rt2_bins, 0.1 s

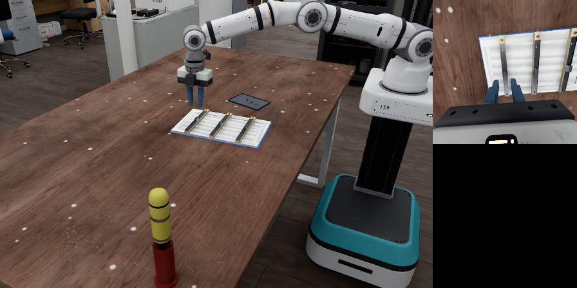R 471 -636 87, 0 0 -100, -10 99 0, 26. Base. Camera 1478 -45 603, -77 -39 -51, -45 89 0

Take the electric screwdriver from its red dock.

0 128 128 129 128 128 128 196 128 128 128
